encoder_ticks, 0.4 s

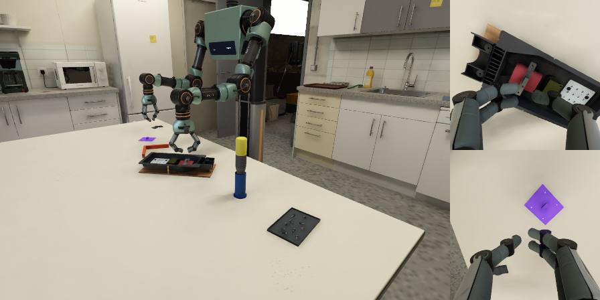R joints 7 9 95 10 -102 1, 454 -289 873, 0 0 -100, 100 0 0, 10, tips 0 -15 146, 12 13 147, -12 13 147. L joints 24 4 67 2 -91 155, 544 273 841, -1 1 -100, 91 -41 -1, 18, tips 0 18 129, 12 -17 130, -12 -17 130. Torso joints 834. Base. Camera 1040 1156 1221, -59 -73 -35, -78 63 0
2125,2154,3131,2156,888,2058,10,0,-15,146,12,13,147,-12,13,147,2321,2090,2805,2070,1015,3807,18,0,18,129,12,-17,130,-12,-17,130,834,0,0,2048

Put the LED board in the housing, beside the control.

2125,2154,3131,2156,888,2058,11,0,-15,146,12,13,147,-12,13,147,2320,2091,2825,2071,994,3808,18,0,19,129,12,-17,130,-12,-17,130,834,0,0,2048
